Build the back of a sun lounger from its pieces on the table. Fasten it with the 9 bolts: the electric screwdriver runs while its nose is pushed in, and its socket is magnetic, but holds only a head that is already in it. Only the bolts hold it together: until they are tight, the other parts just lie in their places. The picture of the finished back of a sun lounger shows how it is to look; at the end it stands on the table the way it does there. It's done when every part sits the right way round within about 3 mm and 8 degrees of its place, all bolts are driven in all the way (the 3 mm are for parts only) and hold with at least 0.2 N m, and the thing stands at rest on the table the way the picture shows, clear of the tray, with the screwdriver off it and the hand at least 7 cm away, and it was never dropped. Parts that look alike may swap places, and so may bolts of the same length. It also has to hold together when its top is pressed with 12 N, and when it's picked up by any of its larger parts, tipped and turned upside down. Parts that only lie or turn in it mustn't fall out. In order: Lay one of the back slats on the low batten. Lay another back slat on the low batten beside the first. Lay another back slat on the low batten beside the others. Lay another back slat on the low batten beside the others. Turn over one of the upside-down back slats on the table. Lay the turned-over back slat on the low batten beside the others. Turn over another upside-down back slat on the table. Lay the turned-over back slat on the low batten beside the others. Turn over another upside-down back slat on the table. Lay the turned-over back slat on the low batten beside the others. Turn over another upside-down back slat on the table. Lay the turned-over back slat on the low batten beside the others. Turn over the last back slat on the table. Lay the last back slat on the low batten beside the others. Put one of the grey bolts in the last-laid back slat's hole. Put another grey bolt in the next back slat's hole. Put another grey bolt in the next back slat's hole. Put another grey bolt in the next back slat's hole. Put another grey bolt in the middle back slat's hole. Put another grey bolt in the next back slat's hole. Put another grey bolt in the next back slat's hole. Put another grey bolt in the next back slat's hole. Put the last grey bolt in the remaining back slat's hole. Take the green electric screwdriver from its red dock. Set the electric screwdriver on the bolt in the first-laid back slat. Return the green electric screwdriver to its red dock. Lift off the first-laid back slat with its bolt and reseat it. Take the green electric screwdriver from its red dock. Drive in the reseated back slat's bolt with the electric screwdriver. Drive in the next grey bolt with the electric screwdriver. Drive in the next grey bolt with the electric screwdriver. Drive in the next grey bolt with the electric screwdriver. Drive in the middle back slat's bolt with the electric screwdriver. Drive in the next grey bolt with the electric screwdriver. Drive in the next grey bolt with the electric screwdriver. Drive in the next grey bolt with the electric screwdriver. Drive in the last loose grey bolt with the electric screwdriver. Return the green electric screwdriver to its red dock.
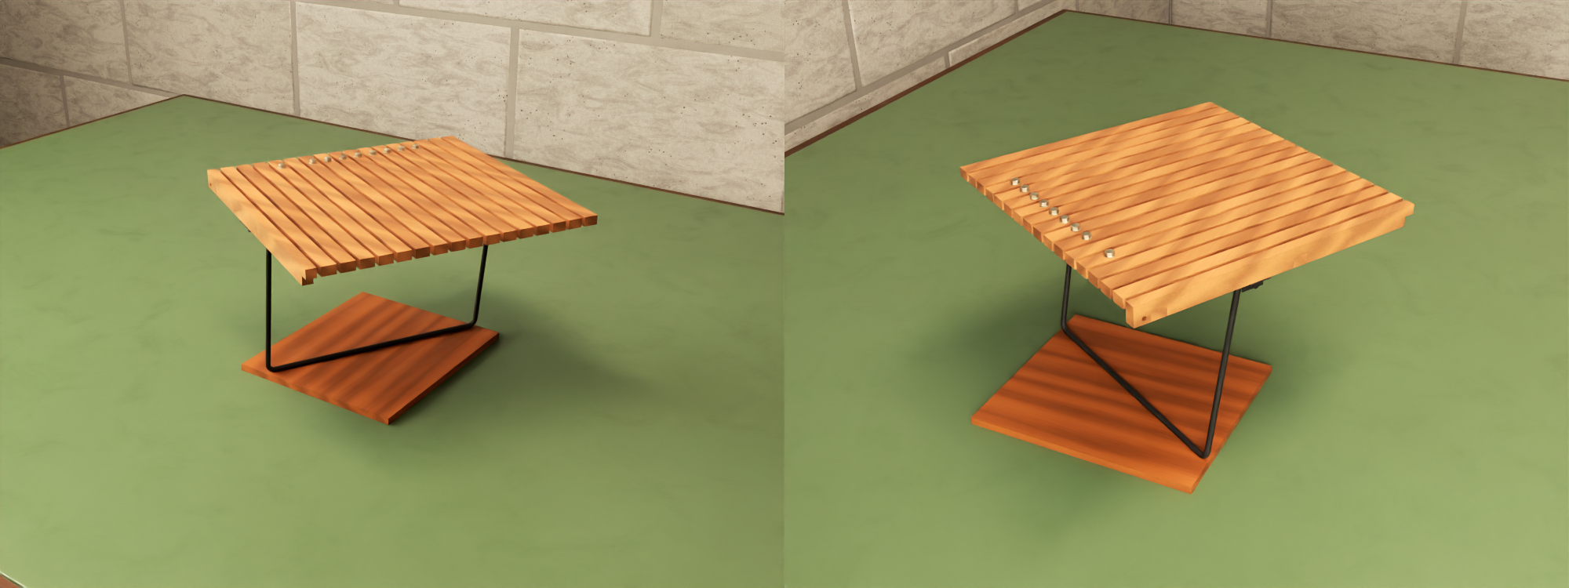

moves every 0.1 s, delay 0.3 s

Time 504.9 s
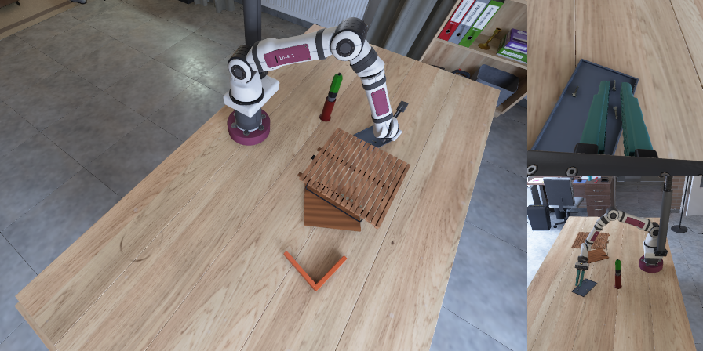C560 R623674399552568552570500429013

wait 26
R501503502
R504508505
R506511506
R505510505
R503508503
